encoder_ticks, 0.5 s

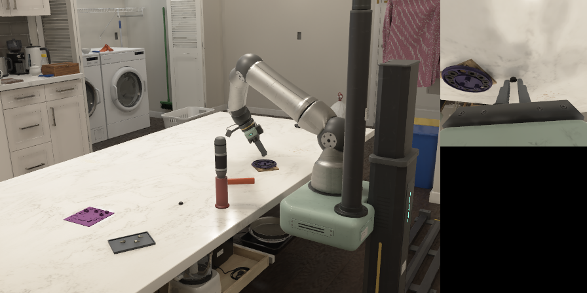R joints 4 57 -36 83 4 62 -64, 488 -324 32, -43 -26 -87, 53 -85 0, 16. Torso joints 444. Base. Camera -478 1299 604, 57 -77 -28, -81 -58 -3
2088,2692,1635,2993,2094,2752,1320,16,444,0,0,2048

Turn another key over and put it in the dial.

2074,2666,1630,3004,2086,2769,1323,6,444,0,0,2048
